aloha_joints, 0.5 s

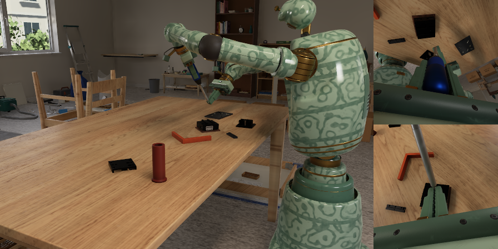R joints 95 31 -90 112 -130 48 11, 527 44 131, 31 69 -65, 91 -42 -1, 2. L joints 118 34 -92 74 -86 109 38, 567 132 265, -21 -48 -85, 54 -79 31, 34. Torso joints 209. Base. Camera -92 1522 427, 44 -87 -25, -89 -45 0
[2.066, 0.595, -1.599, 1.286, -1.493, 1.902, 0.664, 0.31, 1.649, 0.545, -1.567, 1.952, -2.266, 0.843, 0.196, 0.02, 0.209, 0.000, 0.000, 0.000]

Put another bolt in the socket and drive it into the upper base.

[2.064, 0.592, -1.600, 1.282, -1.489, 1.906, 0.664, 0.00, 1.662, 0.534, -1.557, 1.946, -2.256, 0.850, 0.194, 0.03, 0.210, 0.000, 0.000, 0.000]
